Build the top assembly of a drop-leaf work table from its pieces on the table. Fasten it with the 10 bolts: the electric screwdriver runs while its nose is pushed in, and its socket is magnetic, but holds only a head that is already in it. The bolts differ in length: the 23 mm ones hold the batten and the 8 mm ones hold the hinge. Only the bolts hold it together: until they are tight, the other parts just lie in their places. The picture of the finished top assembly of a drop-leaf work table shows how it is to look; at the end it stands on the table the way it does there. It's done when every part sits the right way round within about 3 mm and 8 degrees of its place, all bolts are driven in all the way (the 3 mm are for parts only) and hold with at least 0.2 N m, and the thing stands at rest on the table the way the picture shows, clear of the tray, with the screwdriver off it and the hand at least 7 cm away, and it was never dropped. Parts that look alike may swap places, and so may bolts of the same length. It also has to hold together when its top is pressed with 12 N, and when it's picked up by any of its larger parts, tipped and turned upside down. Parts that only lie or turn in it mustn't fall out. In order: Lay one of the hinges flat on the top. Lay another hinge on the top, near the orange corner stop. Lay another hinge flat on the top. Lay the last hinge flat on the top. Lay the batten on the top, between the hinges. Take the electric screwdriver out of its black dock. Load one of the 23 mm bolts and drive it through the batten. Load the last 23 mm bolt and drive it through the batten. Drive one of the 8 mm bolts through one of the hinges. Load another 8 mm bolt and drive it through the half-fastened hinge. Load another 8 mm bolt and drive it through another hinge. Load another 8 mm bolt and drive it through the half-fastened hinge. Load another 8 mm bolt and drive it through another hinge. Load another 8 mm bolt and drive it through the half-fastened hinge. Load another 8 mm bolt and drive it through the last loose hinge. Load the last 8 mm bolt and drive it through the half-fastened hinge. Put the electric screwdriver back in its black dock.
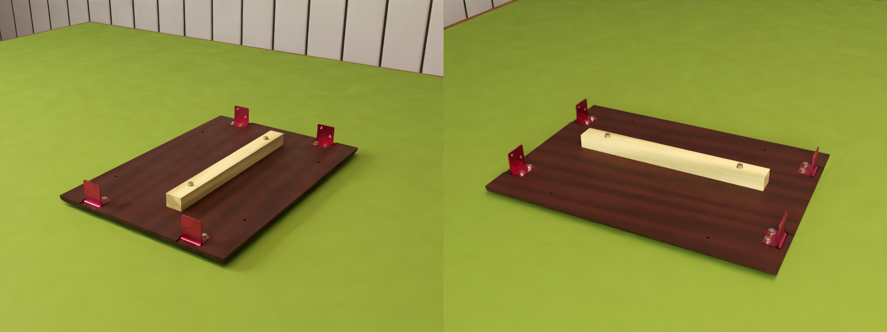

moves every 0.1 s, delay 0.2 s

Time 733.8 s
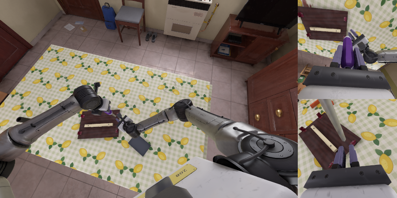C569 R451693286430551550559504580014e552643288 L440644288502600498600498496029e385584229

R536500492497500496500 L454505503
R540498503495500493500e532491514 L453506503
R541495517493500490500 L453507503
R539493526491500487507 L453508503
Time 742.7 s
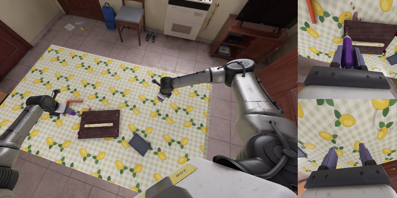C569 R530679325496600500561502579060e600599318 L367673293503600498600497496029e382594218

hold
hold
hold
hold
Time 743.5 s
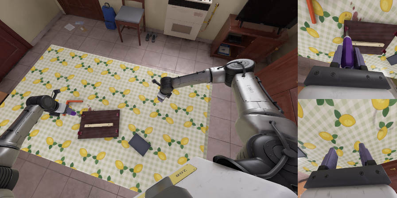C569 R530679325496600500561502579060e600599318 L367673293503600498600497496029e382594218

hold
hold
L500504499
hold
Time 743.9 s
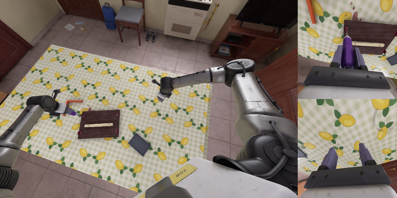C569 R530679325496600500561502579060e600599318 L368673293502600499600498496029e382594218

hold
hold
L500504499
hold
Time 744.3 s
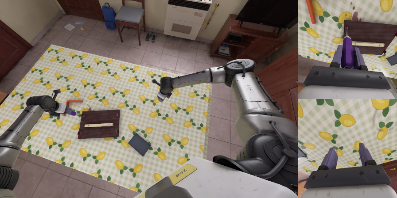C569 R530679325496600500561502579060e600599318 L368673293503600499600497496029e382594218

L501504499
hold
hold
hold
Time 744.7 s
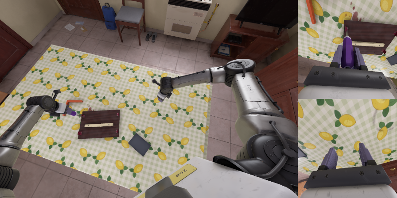C569 R530679325496600500561502579060e600599318 L368673293503600499600497496029e382594218

hold
hold
hold
hold
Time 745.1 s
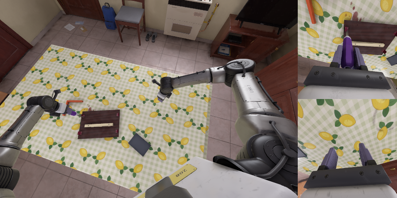C569 R530679325496600500561502579060e600599318 L368673293502600499600497496029e382594218

hold
hold
hold
hold
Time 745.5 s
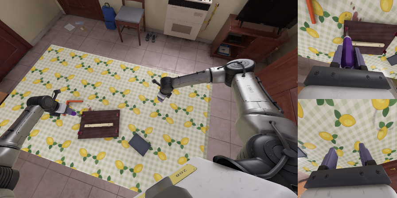C569 R530679325496600500561502579060e600599318 L368673292503600499600497496029e382594218

hold
hold
hold
hold
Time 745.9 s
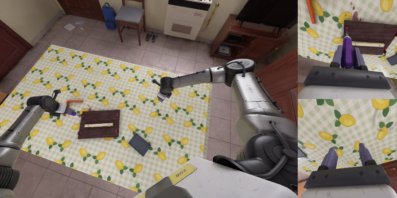C569 R530679325496600500561502579060e600599318 L368673292502600499600497496029e382594218

hold
hold
hold
hold
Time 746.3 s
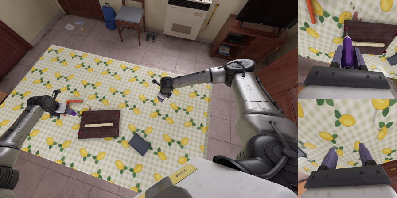C569 R530679325496600500561502579060e600599318 L368673292502600499600497496029e382594218

hold
hold
hold
hold
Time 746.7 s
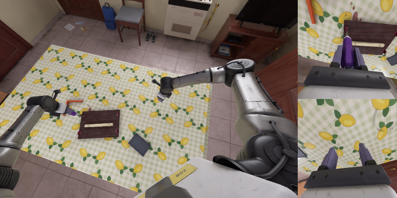C569 R530679325496600500561502579060e600599318 L368673292502600499600497496029e382594218

hold
hold
L501504499
hold
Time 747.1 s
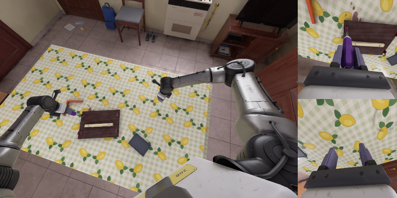C569 R530679325496600500561502579060e600599318 L368673292502600499600497496029e382594218

hold
hold
hold
hold
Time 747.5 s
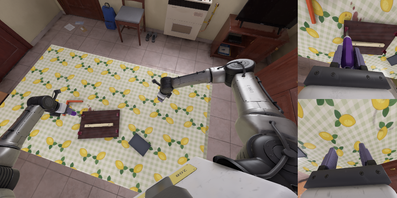C569 R530679325496600500561502579060e600599318 L368673293502600499600498496029e382594218

hold
hold
hold
hold
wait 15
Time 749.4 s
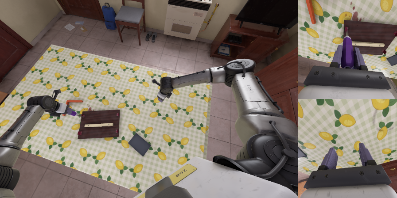C569 R530679325496600500561502579060e600599318 L368673293502600499600498496029e382594218

hold
hold
hold
hold
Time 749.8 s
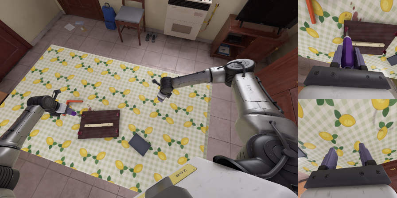C569 R530679325496600500561502579060e600599318 L368673293502600499600498496029e382594218

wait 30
L501503499
L502502499500500501500
L505501499500500504500e498495499
L509500499500500506500
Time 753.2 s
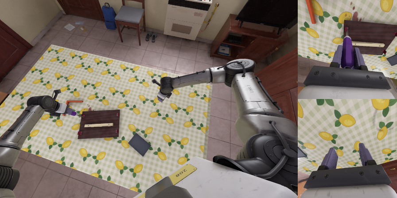C569 R530679325496600500561502579060e600599318 L368673293502600499600498496029e382594218

L514500498500500509500
L518502498501500512500
L519502498500500512500
L519503498500500512500
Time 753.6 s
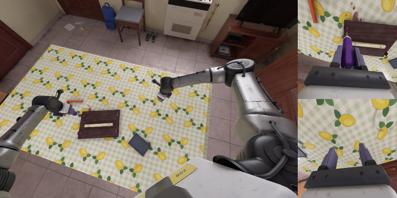C569 R530679325496600500561502579060e600599318 L372673292493600499600507496029e381592218

L519504499500500513500
L519505499500500513500
L516503499500500511500
L513499500500500508500
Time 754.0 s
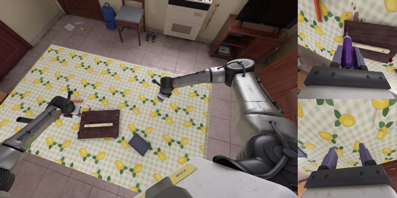C569 R530679325496600500561502579060e600599318 L380674292473596500596527497029e382592219

L508492500500500505500
L505486500
L503479500500500497500e494486496
L502472500499500491500
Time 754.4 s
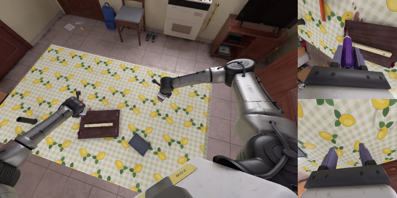C569 R530679325496600500561502579060e600599318 L386674292460592500592540497029e383593222

L502467500499500485500
L503465500499500481500
L503467499499500480500
L503471499499500481500
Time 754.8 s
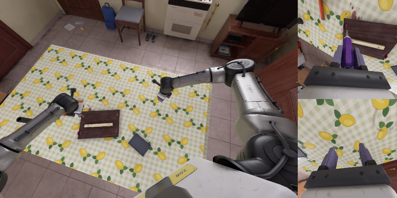C569 R530679325496600500561502579060e600599318 L387663291472596500596528496029e380586218

L503478500500500486500
L502485501500500491500
L502493501
hold
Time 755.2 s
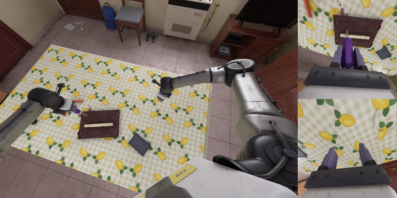C569 R530679325496600500561502579060e600599318 L389651291498600499600502496029e377582213

hold
hold
hold
hold
hold
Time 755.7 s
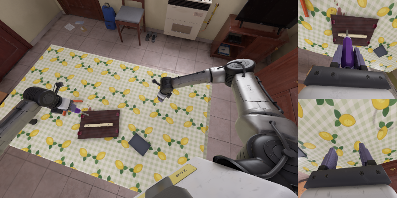C569 R530679325496600500561502579060e600599318 L390649291502600498600498496029e377582213

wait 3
R500500501
B503502498
B510509492
B518519485
B526528477
B534535471
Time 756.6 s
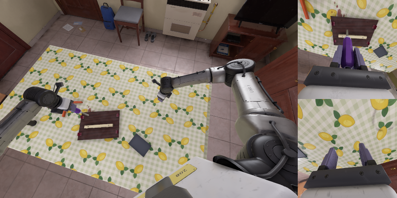C569 R530678327497600500561502579060e600598321 L390649292502600498600498497029e378581213

B538541467
L499498502 B539546465
B539548464
B538548464
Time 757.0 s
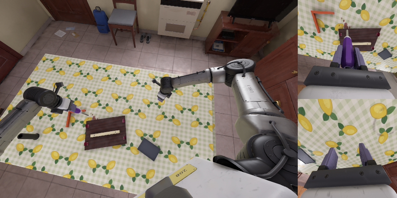C569 R525680326496600500563502578060e597601317 L385651294502600498600498494029e373584214

B534546466
B527541471
R501500498500500500500 B521533477
B515523483
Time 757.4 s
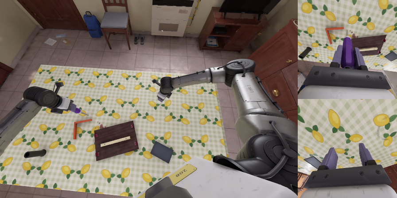C568 R528681324496600500562502579060e600602317 L388652291502600498600498495029e377585210

B508513490
hold
R502501499
hold
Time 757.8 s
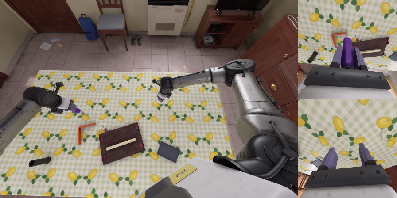C568 R529678326496600500562502579060e600598318 L389648292502600498600498496029e376581214

hold
hold
hold
hold
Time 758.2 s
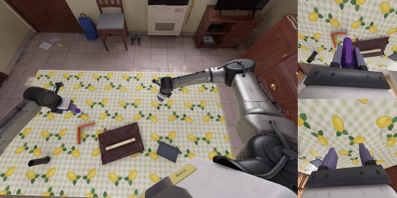C569 R533680326496600500561502579060e604600319 L394650291502600498600498497029e381583213

hold
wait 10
L498499499
L495498495
L490497488
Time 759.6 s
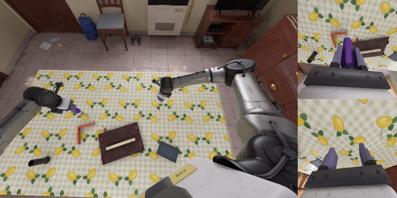C569 R534680326496600500561502579060e604600319 L394650291502600498600498497029e381583213

L482495480
L475494474
L469492470
L467491467
